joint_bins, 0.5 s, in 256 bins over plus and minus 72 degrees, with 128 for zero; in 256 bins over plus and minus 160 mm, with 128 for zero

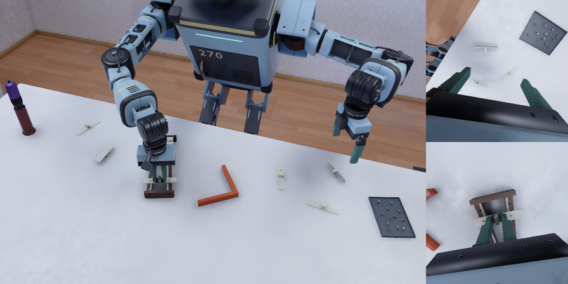R joints 112 8 -90 60 -96 84 -150, 613 -48 44, 0 0 -100, 37 -93 0, 20. L joints 83 79 -37 107 88 -107 -36, 430 480 182, 0 -1 -100, 87 50 -1, 110. Torso joints 362. Base. Camera 1373 397 965, -70 -25 -67, -33 94 0

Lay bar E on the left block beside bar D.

133 134 131 138 131 134 139 58 128 128 128 128 128 128 128 255 128 128 128 128
